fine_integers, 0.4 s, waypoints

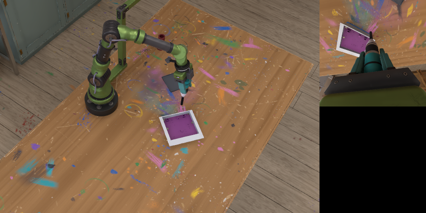R 363 198 203, 26 1 -97, -3 100 0, 41. Camera 841 -889 1657, -29 51 -81, 83 56 6
36324,19829,20277,-483,28812,129,4063

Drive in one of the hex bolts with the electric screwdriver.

34146,12117,20375,-581,28823,35,3121
